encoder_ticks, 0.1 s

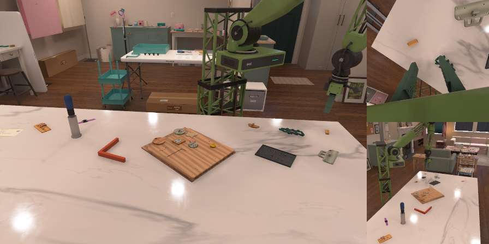R joints -9 50 139 3 -6 -17, 575 78 139, -6 -1 -100, 39 -92 -1, 50. Torso joints 816. Base. Camera 1111 -1019 593, -77 45 -45, 51 86 0
1948,2619,3626,2079,1985,1854,50,816,0,0,2048

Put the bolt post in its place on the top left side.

1918,2671,3614,2042,1929,1869,50,816,0,0,2048
